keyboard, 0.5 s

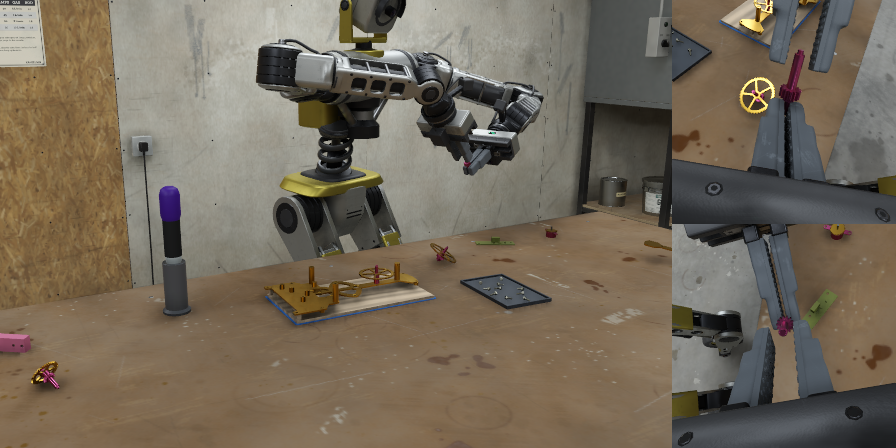R 271 239 1493, 46 74 49, 73 1 -69, 16. L 296 274 1518, -61 46 -65, -73 0 69, 3. Base. Camera 450, 0 25 97, 100 1 0

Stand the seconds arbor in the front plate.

R> x16 L> s1 z27
